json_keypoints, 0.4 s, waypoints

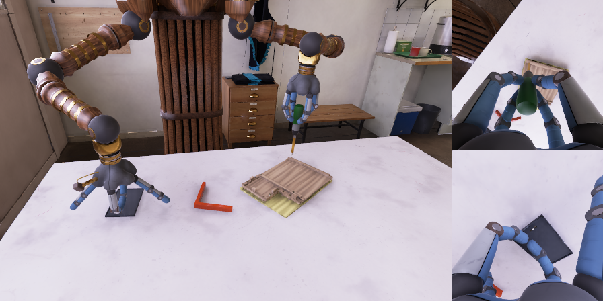R 718 -303 29, 0 0 -100, -100 7 0, 4, tips 0 -12 162, 146 0 157, 0 12 162, -146 0 157. L 508 385 219, -2 -3 -100, -3 100 -3, 29, tips 0 25 178, 24 0 178, 0 -24 178, -24 0 178. Base. Camera 1467 -108 629, -86 18 -48, 19 98 1
{"right": {"points": [717.8, -303.2, 149.3, 729.8, -303.7, 29.3, 705.8, -302.1, 29.3], "thumb": [0.0, -11.9, 162.5], "index": [146.2, 0.1, 157.4], "middle": [0.3, 11.8, 162.5], "ring": [-146.2, 0.0, 157.4]}, "left": {"points": [510.0, 389.0, 339.4, 507.3, 410.0, 218.7, 508.8, 360.5, 220.2], "thumb": [0.0, 24.9, 177.7], "index": [24.5, 0.2, 178.2], "middle": [0.3, -24.2, 177.8], "ring": [-24.0, 0.0, 177.7]}, "base": [0.0, 0.0, 0.000]}

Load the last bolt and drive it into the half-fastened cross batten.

{"right": {"points": [717.8, -303.2, 149.4, 729.7, -303.8, 29.4, 705.7, -302.1, 29.4], "thumb": [0.0, -11.5, 162.5], "index": [145.5, 0.1, 157.5], "middle": [0.3, 11.9, 162.4], "ring": [-146.5, 0.0, 157.6]}, "left": {"points": [509.0, 386.9, 330.5, 506.5, 400.4, 210.0, 507.6, 365.9, 211.1], "thumb": [3.0, -0.9, 160.9], "index": [-17.4, -1.6, 148.2], "middle": [-0.4, 15.7, 148.9], "ring": [11.0, 0.0, 153.7]}, "base": [0.0, 0.1, 0.000]}
